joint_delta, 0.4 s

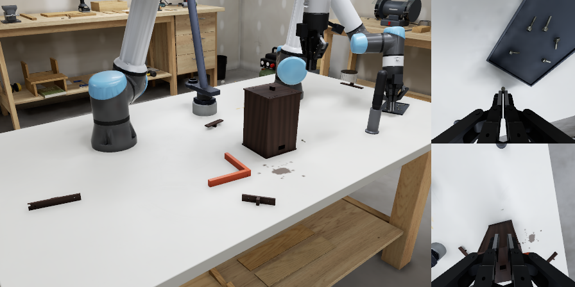R joints 41 19 80 98 90 -29, 443 91 271, 1 0 -100, 94 -34 1, 14. L joints -46 7 137 147 73 97, 480 562 44, 24 -17 -96, 60 80 1, 2. Camera 1212 -871 544, -72 55 -42, 61 79 0

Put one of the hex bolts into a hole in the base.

R498498485482495498499 L505400499311451107498
